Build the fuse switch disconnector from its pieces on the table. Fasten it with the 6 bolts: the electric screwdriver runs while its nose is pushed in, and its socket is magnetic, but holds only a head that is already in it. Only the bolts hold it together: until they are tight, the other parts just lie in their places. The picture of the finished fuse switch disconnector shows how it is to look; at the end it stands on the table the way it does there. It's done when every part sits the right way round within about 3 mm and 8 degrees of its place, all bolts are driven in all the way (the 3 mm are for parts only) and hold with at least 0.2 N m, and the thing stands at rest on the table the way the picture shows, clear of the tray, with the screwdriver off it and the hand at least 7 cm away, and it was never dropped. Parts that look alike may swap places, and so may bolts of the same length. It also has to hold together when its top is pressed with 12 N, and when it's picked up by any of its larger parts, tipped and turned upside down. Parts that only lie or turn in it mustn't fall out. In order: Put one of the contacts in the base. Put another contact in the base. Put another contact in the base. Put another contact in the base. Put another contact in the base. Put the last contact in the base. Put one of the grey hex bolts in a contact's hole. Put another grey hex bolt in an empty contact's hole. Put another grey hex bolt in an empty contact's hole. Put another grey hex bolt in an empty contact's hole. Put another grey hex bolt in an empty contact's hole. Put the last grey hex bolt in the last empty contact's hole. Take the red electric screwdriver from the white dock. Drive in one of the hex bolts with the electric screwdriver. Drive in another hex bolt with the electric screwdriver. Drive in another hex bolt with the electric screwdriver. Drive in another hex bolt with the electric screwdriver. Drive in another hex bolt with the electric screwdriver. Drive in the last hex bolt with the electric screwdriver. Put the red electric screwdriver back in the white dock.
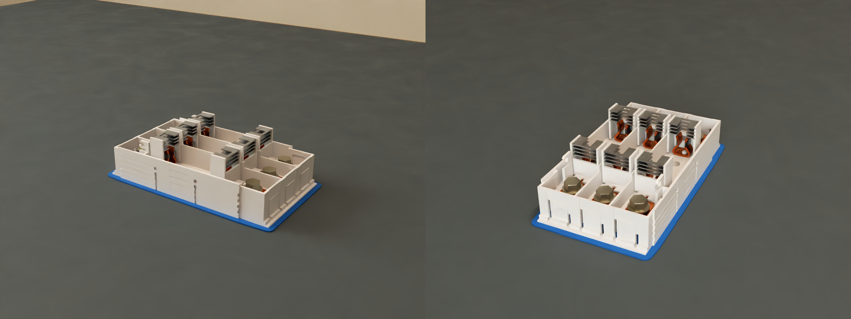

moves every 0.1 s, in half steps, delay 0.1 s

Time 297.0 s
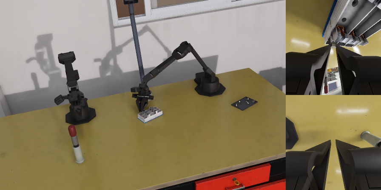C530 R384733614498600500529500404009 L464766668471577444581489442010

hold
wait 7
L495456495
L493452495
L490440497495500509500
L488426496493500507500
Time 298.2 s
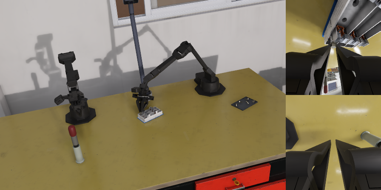C530 R384733614498600500529500404009 L464766667469577445581492442010

L488414496491500507500
L486406500489500505500
L486406502490500503500
L486416502490500501500
L488440500492500499500
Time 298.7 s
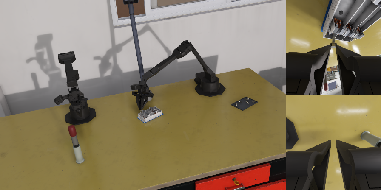C530 R384733614498600500529500404009 L464760667471577443581487443010

L490464499494500497500
L494484499
L496498499
L496500499498500502500
L496498501
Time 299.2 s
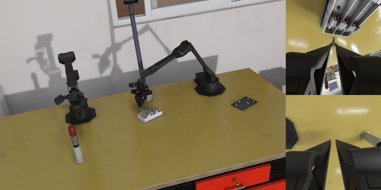C530 R384733614498600500529500404009 L463757667475576441581483443010

hold
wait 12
L496490499
hold
hold
hold
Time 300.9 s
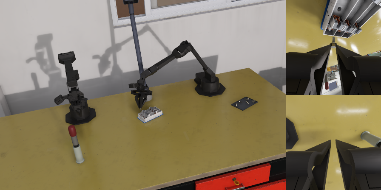C530 R384733614498600500529500404009 L463759668475576441581483443010

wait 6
L496490499
L496492499
L496498499
L496504499
L496512499
L496516499
L496516499
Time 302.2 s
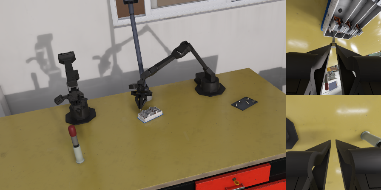C530 R384733614498600500529500404009 L463760668475576441581483444010

L496514501
L496510501500502502500
L496508501
L496504501
hold
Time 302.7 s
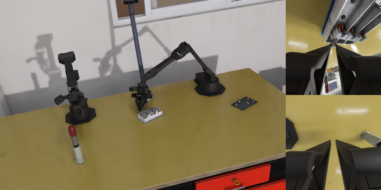C530 R384733614498600500529500404009 L463765668475577441581483443010

L498496500
L496496499
hold
hold
L496492501
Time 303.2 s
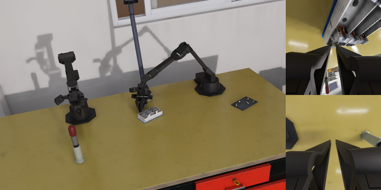C530 R384733614498600500529500404009 L463766668475577441580483443010

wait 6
L496486499
L494468497499500508500
L495456495498500512500
L495452493500500514500
L495452493502500516500
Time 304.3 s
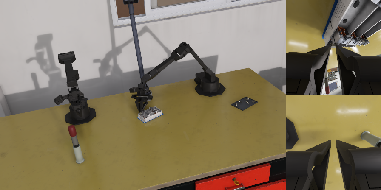C530 R384733614498600500529500404009 L463767668474577441581484443010

L495452493504500519500
L497456494506500519500
L497456492507500521500
L497456492507500521500
L497458492507500521500
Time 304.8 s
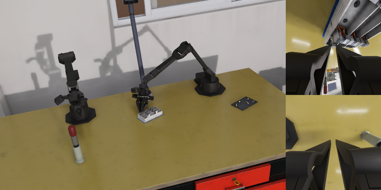C530 R384733614498600500529500404009 L464766667469578445582492443010

L497456492505500521500
L497456492505502521500
L497456494503502521500
L495456493
L495456493500500514500
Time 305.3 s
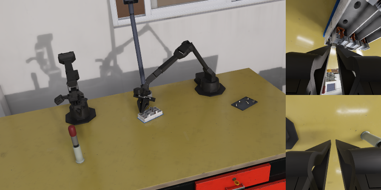C530 R384733614498600500529500404009 L464766667462578450581503442010

hold
hold
L493456495
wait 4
L495462495497500508500
L497478496497500506500
L497490496499500504500
L497492496
L497494496
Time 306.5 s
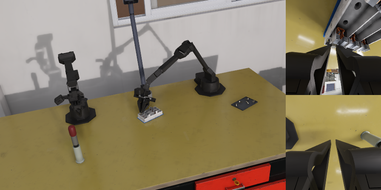C530 R384733614498600500529500404009 L464766667461578451582505442010

hold
hold
hold
L497490496498500502500
hold
hold
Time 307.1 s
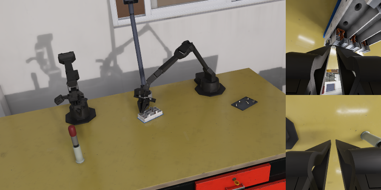C530 R384733614498600500529500404009 L464767667461578451582505442010

hold
hold
hold
hold
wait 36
L496486497497500504514
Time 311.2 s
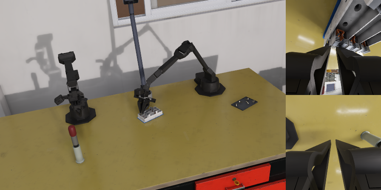C530 R384733614498600500529500404009 L464767667461578451582505442010

L496486497497500504504
hold
L494474497
L491456495497500508500
L489438494497500510500
